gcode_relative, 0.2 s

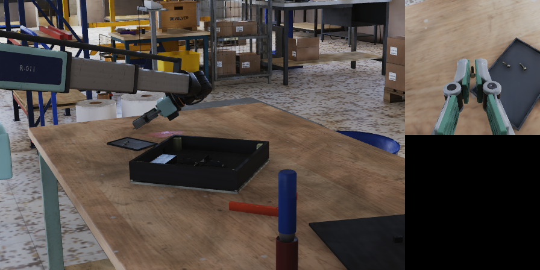R 631 625 91, -80 32 -51, 37 93 0, 6. Base. Camera 16 -1396 583, 37 90 -25, 92 -39 -2

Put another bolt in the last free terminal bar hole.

G91 G1 X2.9 Y-19.9 Z6.3 A-1.4 B-3.5 C-1.0 S0.0
